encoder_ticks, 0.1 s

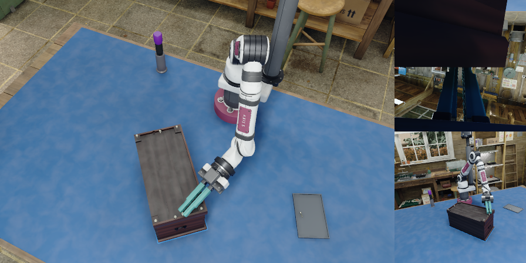R joints -21 41 122 -153 72 146, 527 39 167, 90 -33 -28, 34 94 -2, 6. Camera 835 221 1068, -51 -24 -82, -42 91 0
1804,2518,3435,306,2863,3709,6

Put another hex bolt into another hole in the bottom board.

1803,2520,3434,309,2861,3707,0
